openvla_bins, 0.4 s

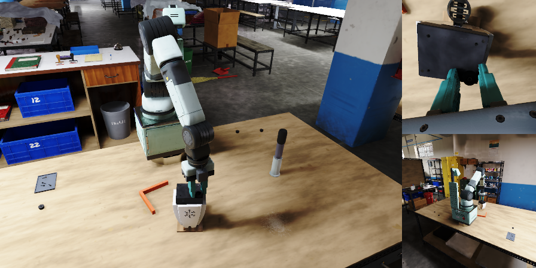R -10 192 898, -1 86 52, 93 -19 33, 30. Camera 797, 1 -86 -52

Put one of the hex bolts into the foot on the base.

122 118 125 128 128 128 82
